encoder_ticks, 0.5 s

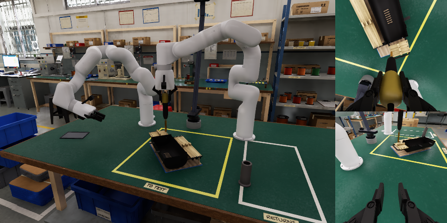R joints -31 31 -16 105 29 108 -166, 367 -482 135, -28 86 -42, 95 31 0, 30. L joints 27 0 34 111 0 70 -99, 293 -83 267, 1 1 -100, 35 -94 -1, 34. Camera 1280 342 530, -88 -37 -30, -38 92 -2
1691,2400,1867,3248,2383,3277,158,30,2351,2044,2436,3309,2044,2841,923,34

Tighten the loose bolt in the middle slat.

1691,2400,1867,3248,2383,3277,159,30,2351,2045,2436,3310,2043,2839,924,0
